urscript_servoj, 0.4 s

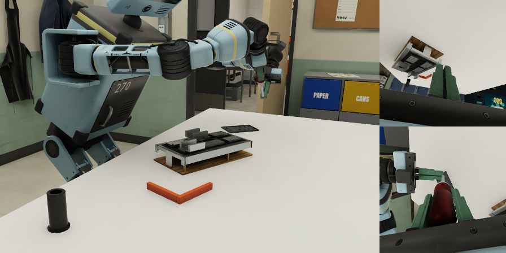R joints 119 -3 -67 58 -82 73 39, 581 166 287, 0 67 -74, 34 -70 -63, 34. L joints 108 52 -70 79 -64 82 114, 582 271 186, 0 -62 -78, 100 -1 0, 2. Torso joints 372. Base. Camera 851 -1163 422, -37 89 -25, 92 39 2
servoj([2.0685, -0.0531, -1.1664, 1.0064, -1.4328, 1.2667, 0.6720]) # right
rq_move(177) # right
servoj([1.8811, 0.9158, -1.2246, 1.3734, -1.1156, 1.4372, 1.9952]) # left
rq_move(251) # left
set_torso([0.372])
set_base([0.000, 0.000, 0.0000])

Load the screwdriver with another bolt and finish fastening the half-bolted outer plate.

servoj([2.0676, -0.0543, -1.1656, 1.0052, -1.4303, 1.2672, 0.6702]) # right
rq_move(254) # right
servoj([1.8813, 0.9136, -1.2249, 1.3717, -1.1162, 1.4368, 1.9953]) # left
rq_move(216) # left
